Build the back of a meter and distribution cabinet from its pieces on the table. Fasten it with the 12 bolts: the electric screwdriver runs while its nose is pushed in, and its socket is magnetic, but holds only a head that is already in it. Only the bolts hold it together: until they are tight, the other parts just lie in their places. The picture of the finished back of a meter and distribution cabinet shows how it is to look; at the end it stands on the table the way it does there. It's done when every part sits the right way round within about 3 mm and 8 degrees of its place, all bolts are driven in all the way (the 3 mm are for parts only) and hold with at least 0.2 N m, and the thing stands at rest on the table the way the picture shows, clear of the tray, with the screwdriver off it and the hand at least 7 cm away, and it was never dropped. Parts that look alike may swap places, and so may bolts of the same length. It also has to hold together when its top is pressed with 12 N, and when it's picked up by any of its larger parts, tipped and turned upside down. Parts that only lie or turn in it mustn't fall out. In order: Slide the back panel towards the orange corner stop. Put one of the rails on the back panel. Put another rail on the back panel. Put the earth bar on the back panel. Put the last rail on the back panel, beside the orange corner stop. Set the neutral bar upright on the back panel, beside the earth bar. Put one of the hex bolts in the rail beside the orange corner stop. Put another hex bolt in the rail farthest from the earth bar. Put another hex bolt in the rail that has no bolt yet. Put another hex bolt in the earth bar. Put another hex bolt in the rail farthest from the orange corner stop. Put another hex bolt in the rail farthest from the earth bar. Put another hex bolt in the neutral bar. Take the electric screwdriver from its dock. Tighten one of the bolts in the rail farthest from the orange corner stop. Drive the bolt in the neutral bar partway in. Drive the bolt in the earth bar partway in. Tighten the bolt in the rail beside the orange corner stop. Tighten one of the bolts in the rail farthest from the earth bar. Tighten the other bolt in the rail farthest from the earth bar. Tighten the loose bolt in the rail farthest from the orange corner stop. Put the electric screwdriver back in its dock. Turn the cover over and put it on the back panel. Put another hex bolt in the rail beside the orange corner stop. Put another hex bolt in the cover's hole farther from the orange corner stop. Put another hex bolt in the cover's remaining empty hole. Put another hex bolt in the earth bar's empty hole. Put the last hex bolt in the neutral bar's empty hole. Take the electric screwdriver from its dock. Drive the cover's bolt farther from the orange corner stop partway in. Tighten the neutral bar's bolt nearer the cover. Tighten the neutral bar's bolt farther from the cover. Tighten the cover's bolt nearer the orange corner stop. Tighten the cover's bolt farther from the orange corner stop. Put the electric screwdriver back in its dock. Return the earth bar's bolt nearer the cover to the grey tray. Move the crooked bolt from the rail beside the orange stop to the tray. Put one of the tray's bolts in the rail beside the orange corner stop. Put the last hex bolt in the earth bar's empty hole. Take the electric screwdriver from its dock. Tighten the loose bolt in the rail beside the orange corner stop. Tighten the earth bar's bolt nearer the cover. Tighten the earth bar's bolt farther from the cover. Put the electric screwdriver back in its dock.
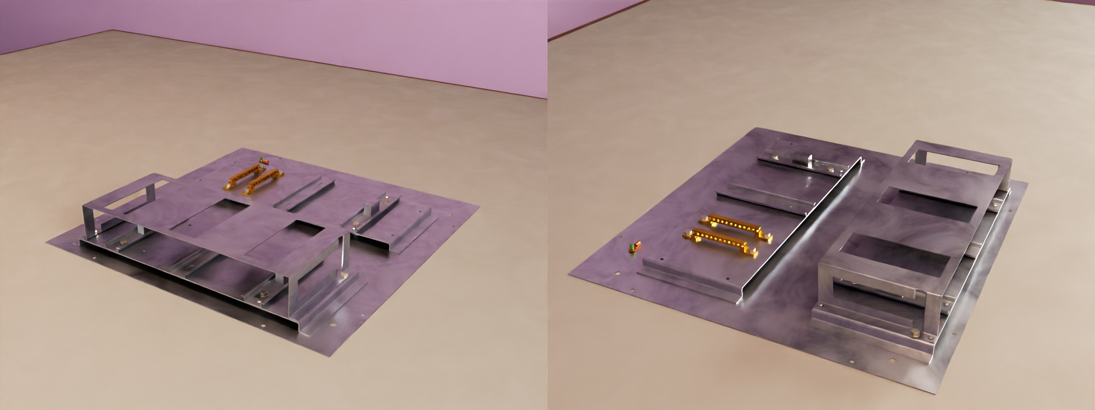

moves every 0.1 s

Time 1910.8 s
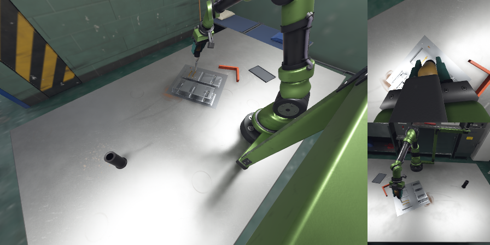C559 R518598432480591536587500549037e557514346

hold
R501504499
hold
hold
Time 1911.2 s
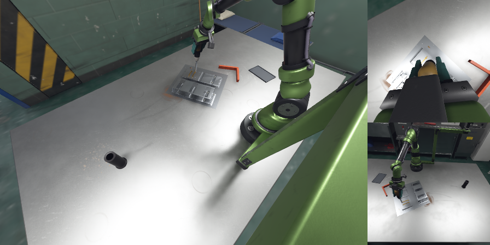C559 R518598432480591536587500549037e557513346

R500504500
hold
hold
hold
R500503500
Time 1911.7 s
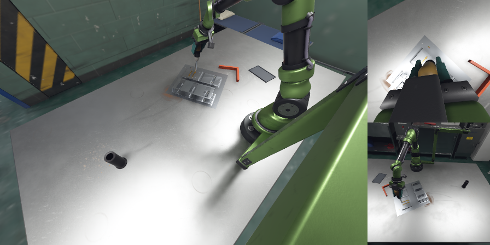C559 R518598432480591536587500549037e557513346

R500501500
R500500500
R500500500
R500499500
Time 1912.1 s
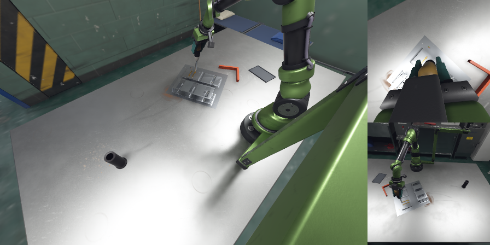C559 R518597432480591536587500549037e557513346

hold
R500499500
R500498500
hold
R500497500
R500495500
R501494500
R501491500
